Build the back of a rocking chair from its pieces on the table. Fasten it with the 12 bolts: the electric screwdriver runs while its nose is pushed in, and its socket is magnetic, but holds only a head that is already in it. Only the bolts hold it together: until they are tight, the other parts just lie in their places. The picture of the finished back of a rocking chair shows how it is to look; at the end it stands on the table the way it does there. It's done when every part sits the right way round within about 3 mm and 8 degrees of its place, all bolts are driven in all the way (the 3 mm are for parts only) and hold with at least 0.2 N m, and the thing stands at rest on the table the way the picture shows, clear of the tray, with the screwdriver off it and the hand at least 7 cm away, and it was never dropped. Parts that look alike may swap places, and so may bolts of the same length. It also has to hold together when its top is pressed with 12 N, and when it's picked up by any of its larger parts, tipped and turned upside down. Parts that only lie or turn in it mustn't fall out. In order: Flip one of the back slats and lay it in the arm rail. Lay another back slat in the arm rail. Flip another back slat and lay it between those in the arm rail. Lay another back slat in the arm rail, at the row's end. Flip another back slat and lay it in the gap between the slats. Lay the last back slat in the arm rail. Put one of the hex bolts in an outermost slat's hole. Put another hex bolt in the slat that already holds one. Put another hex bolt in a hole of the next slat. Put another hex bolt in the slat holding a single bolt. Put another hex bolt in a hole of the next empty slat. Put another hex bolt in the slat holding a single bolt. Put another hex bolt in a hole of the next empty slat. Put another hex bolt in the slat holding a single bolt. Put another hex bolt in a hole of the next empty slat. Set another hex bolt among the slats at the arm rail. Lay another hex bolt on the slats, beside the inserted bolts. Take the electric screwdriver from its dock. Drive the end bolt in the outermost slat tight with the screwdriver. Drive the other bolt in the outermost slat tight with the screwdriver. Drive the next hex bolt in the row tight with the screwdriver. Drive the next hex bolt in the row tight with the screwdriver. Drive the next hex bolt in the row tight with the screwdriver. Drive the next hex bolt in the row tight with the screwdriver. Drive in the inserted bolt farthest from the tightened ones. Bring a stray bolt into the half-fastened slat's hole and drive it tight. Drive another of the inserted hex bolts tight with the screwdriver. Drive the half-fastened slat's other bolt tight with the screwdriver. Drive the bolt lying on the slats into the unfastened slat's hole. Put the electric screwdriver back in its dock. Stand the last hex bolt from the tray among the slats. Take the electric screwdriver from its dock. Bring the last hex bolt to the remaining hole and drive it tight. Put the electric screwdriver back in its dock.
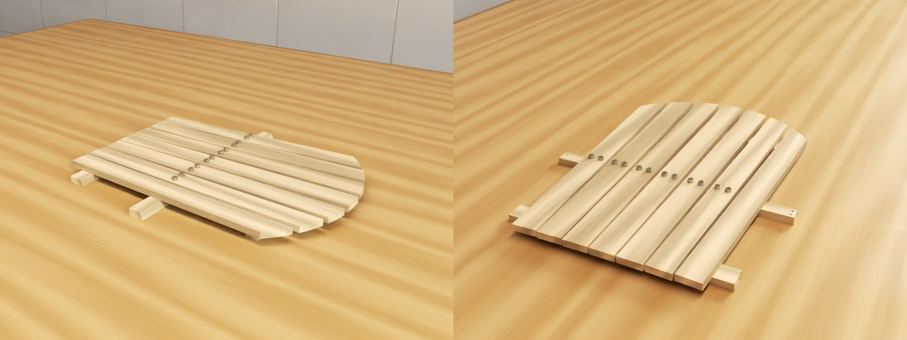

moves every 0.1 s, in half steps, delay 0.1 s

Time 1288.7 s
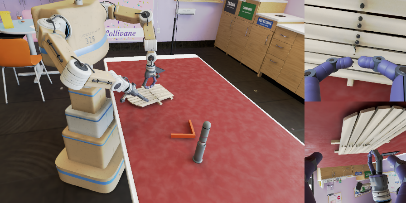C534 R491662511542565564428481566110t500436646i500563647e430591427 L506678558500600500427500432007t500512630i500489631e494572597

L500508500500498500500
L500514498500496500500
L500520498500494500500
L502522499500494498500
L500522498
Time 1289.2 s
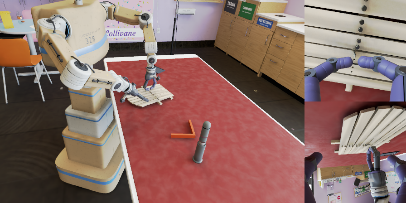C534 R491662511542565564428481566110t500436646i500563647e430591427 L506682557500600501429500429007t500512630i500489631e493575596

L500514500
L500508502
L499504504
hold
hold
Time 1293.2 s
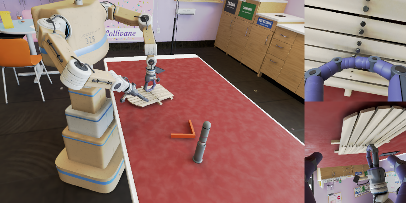C534 R491662511542565564428481566110t500436646i500563647e430591427 L507684557501600501430501429000t500506629i500496630e493577595

L495474505
L497476503
L497488503500498502500t500497499i500504498
L498494501
hold
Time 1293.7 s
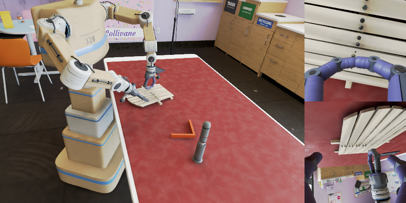C534 R491662511542565564428481566110t500436646i500563647e430591427 L506679557500600500430501428000t500506630i500496630e494573597

hold
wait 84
L499494506
L500488508500498500500
L501484519500490500500
L502484532500482500500
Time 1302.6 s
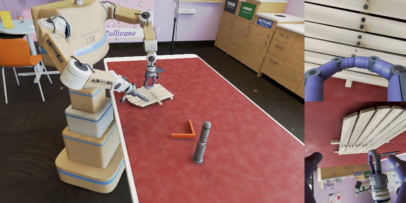C534 R491662511542565564428481566110t500436646i500563647e430591427 L506678558500600500431501428000t500505630i500496630e494573597

L506486549500474500500
L510492565500466500500
L512496575500460500500
L511498579500458500500
L511500579500456500500
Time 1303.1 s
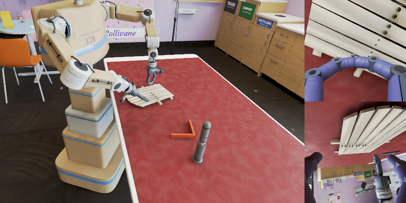C534 R491662511542565564428481566110t500436646i500563647e430591427 L509676571500600501452501412000t500505630i500496630e496571611

L512502582500456500500
L512504582500456500500
L511504577500456500500e489518569
L512502575500458500500
L515500578500458500500
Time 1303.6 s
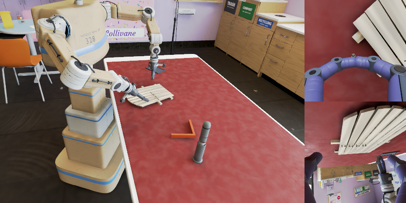C534 R491663511542565564428481566110t500436646i500563647e430591427 L512677592500600500490500400000t500505630i500496630e495573630

L517498581502456500500
L511500577502458500500
L510502575500458498500t500497498
L510500575500456498500i500506497
L511500577500456500500t500496498
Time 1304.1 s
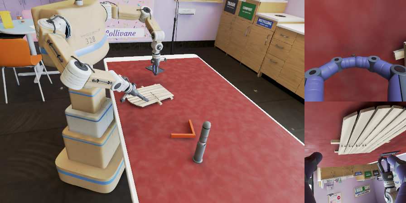C534 R491662511542565564428481566110t500436646i500563647e430591426 L516678612500600500529500404000t500505630i500496630e490574646

L511500577500458500500t500497498i500505497
L513500578500458500500
L515500578500456500500
L514502574502458499500
L510502566502462499500t500496498i500506497
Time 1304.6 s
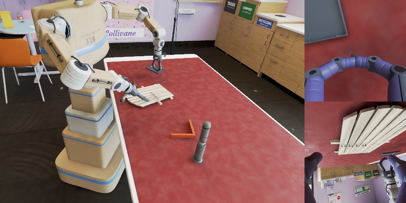C534 R491662511542565564428481566110t500436646i500563647e430591426 L520679633500600500565500424000t500505630i500496630e484575657

L507506553500468500500i500506496
L503512538500476500500t500497498i500505497
L500518523500486498500
L499520510
L499522504
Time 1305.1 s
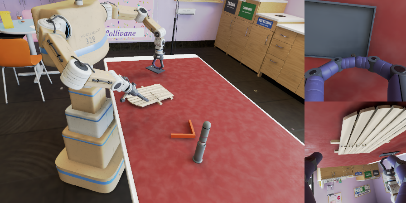C534 R491662511542565564428481566110t500436646i500563647e430591427 L523682646500600500582500443000t500505630i500496630e482578659

L499518498502500500500t500496497i500506496
L499514498
L498510500
L496504501t500497498i500505497
Li500506497
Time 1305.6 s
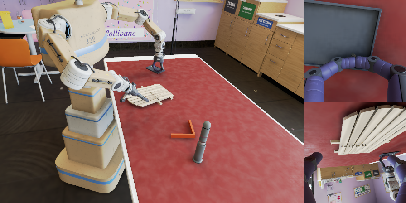C534 R491662511542565564428481566110t500436646i500563647e430591427 L523688647500600501582501443000t500505630i500496630e483581657

Lt500496498
hold
hold
hold
Lt500497498
Li500505497
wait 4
Lt500500499i500501498
Lt500504500i500496500
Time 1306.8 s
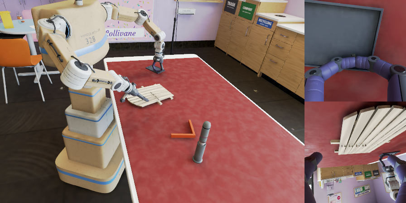C534 R491662511542565564428481566110t500436646i500563647e430591427 L523688647500600501582501443000t500505630i500496630e483581657

Lt500507500i500493500
hold
hold
hold
hold
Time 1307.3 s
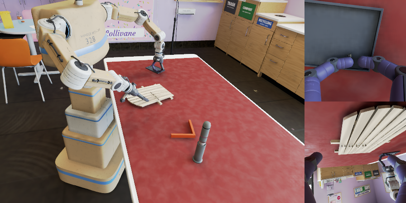C534 R491662511542565564428481566110t500436646i500563647e430591427 L523688647500600501582501443006t500512630i500489630e483581657

Lt500502500i500497500
hold
Lt500502500
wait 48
Lt500498500i500502500
L498474500t500497499i500503499
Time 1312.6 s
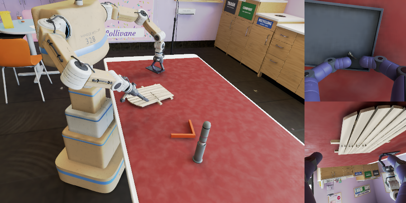C534 R491662511542565564428481566110t500436646i500563647e430591427 L523688647500600501582501443012t500514630i500486630e483581657

L498448500t500495498i500506497
L498454500t500496498i500506497
L496478501t500497499
L496494499t500502501i500497502
Lt500503502i500496503
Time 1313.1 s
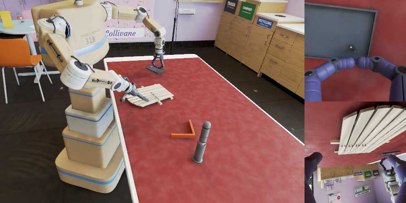C534 R491662511542565564428481566110t500436646i500563647e430591426 L523681647500600501582500443001t500510628i500492628e481577660

hold
hold
hold
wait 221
L498496500498492500500
L498496501498480500500
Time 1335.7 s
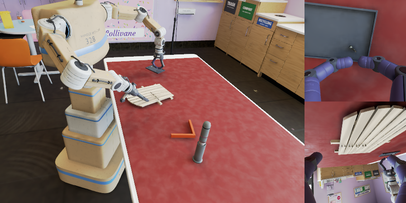C534 R491662511542565564428481566110t500436646i500563647e430591427 L523681647500600501583500444007t500512630i500489631e482577660

L497496505500462500500
L496496509500444500500
L498496510500434500500e500502500
L496496509500430500500
L496496507500440500500
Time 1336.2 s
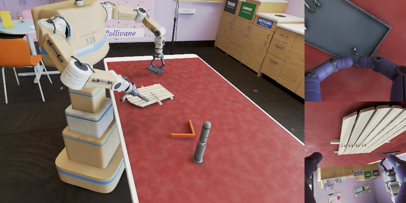C534 R491662511542565564428481566110t500436646i500563647e430591426 L523681649500600500598500479007t500512630i500489631e480578661

L497496505500460500500
L498496501500478500500
hold
hold
hold
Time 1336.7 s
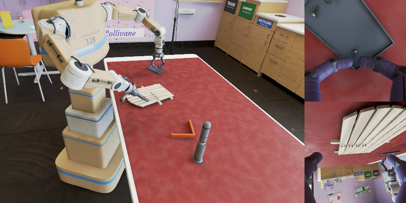C534 R491662511542565564428481566110t500436646i500563647e430591426 L523681650500600500599500512007t500512630i500489631e480579662

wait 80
L496502499
L496516499
L498524500
L498522500
L496516499
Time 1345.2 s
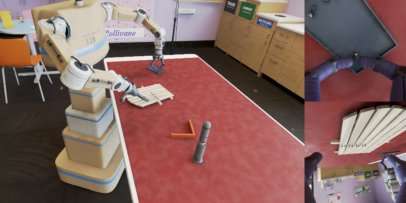C534 R491662511542565564428481566110t500436646i500563647e430591426 L523684650500600500599500512007t500512630i500489631e480581661

L498514500
L498510500
hold
hold
hold
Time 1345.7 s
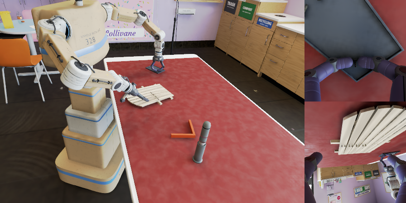C534 R491662511542565564428481566110t500436646i500563647e430591426 L523688650500600500599500512007t500512630i500489631e481583659

hold
hold
hold
hold
hold
hold
hold
hold
hold
hold
hold
hold
L499496498
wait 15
L496496499
hold
hold
hold
hold
hold
L497496497
hold
hold
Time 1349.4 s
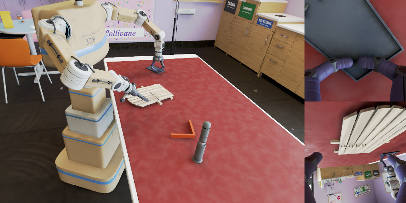C534 R491662511542565564428481566110t500436646i500563647e430591426 L523688650500600500599500512007t500512630i500489631e481583659

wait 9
Lt500498500i500501500
Lt500495500i500505500
Lt500495500
Lt500495500i500505500
Lt500500499i500502499
Lt500499498i500503497
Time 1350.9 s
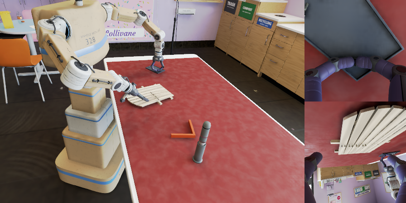C534 R491662511542565564428481566110t500436646i500563647e430591426 L523688650500600500599500512001t500509631i500491631e481583659

hold
Lt500497499i500504498
hold
hold
hold
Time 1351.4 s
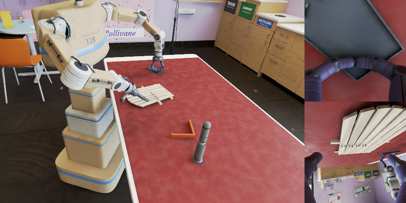C534 R491662511542565564428481566110t500436646i500563647e430591426 L523688650500600500599500512001t500509630i500491631e481583659

hold
Lt500498498
hold
L498494500t500497498i500506497
L498476500t500496497i500507496
L498462500t500495497
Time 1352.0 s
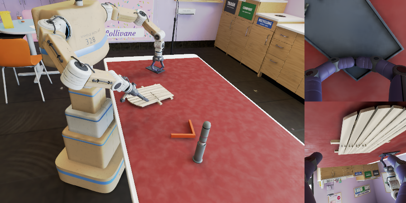C534 R491662511542565564428481566110t500436646i500563647e430591426 L523688650500600500599500512001t500509630i500491631e481583659

L498470500
hold
hold
L497496497
hold
hold
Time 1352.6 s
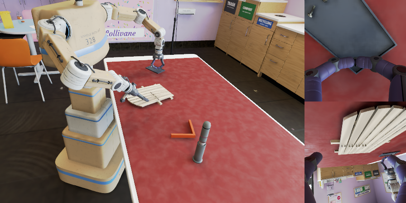C534 R491662511542565564428481566110t500436646i500563647e430591426 L523683650500600500599500512001t500509630i500491631e480580661

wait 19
Li500508496
hold
hold
hold
hold
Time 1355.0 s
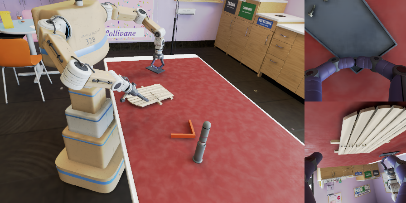C534 R491662511542565564428481566110t500436646i500563647e430591426 L523683650500600500599500512001t500509630i500491631e480580661

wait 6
L497496495500496498500
L496496491499490498500
L496496484495484497500
L493494480493478496500
L491494477491474496500
L492494473488472497500
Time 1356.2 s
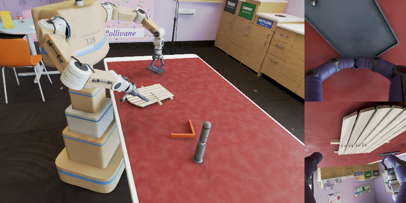C534 R491662511542565564428481566110t500436646i500563647e430591426 L523683648502600498598499520001t500509630i500491631e478580663

L492494473488470497500
L493492471488470497500
L493492471486470497500
L492494473486470497500
L490494473486470498500
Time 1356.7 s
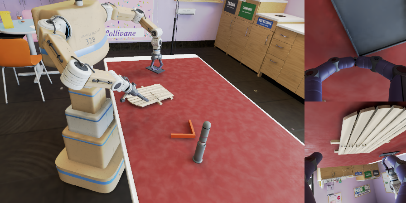C534 R491662511542565564428481566110t500436646i500563647e430591426 L521682640507599488588499548001t500509630i500491631e475581667

L492492473486472498500
L493492471486472498500
L492494473485472500500
L494494474485472500500
L495492472485470500500
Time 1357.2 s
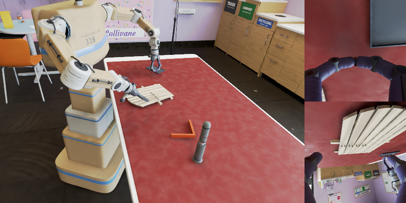C534 R491662511542565564428481566110t500436646i500563647e430591426 L520681633513597479572506569001t500509630i500491631e471582670

L493492471485472500500
L492494473485472502500
L492494475484472504500
L494494474485472502500
L494494474485474502500
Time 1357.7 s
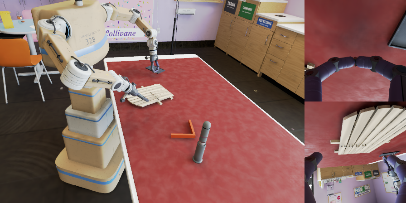C534 R491662511542565564428481566110t500436646i500563647e430591426 L519680626518594470550517585001t500509630i500491631e468583672

L491494471483474504500
L492494473483474504500
L494494474483474504500
L494494474482474506500
L493492471482474506500
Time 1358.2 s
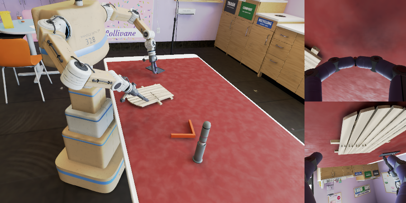C534 R491662511542565564428481566110t500436646i500563647e430591426 L518680619523589461528532591001t500509630i500491631e466584674

L493492471482474506500
L490494473482474506500e500502500
L490494473482474508500
L494494474482476508500
L492496473482476508500
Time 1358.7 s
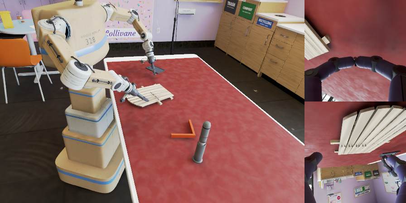C534 R491662511542565564428481566110t500436646i500563647e430591426 L517678612528584454503547588001t500509630i500491631e464585675

L493494471482476508500
L493494471479476509500
L493494471479478509500
L492494473481478510500
L492494473479476509500
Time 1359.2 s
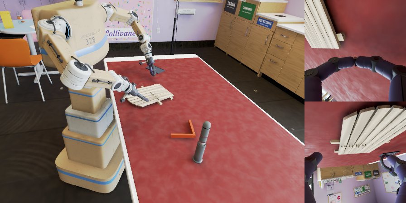C534 R491662511542565564428481566110t500436646i500563647e430591426 L515678604532578446481561576001t500509630i500491631e463588675

L494494474479478509500
L494494474479480509500
L494494474479480511500
L494494474479478511500i500508495
L492496473479480511500
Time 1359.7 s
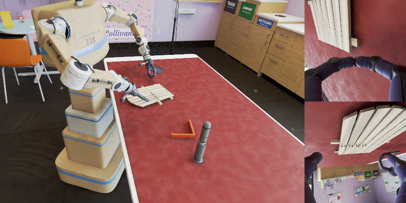C534 R491662511542565564428481566110t500436646i500563647e430591426 L514677597537570439460571558001t500509630i500491631e462591674

L490496473479480511500
L492494473478480513500
L494494474478482513500
L492494473478482513500
L492494473478482513500
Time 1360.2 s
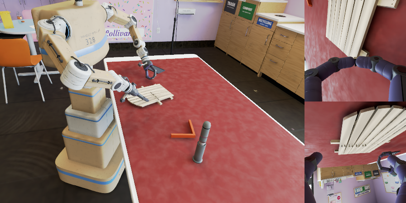C534 R491662511542565564428481566110t500436646i500563647e430591426 L513676590541562433443574534001t500509630i500491631e461595673

L493494471478482515500
L495496472476482514500
L494496474476484514500
L492496473478486515500
L492496473478484515500
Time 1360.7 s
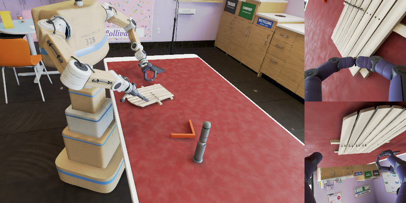C534 R491662511542565564428481566110t500436646i500563647e430591426 L512676583544553428429570508001t500509630i500491631e461601671

L493496471476484514500
L493496471476486514500
L493496471476486514500
L495496472477486517500e502520482
L492496473477488517500
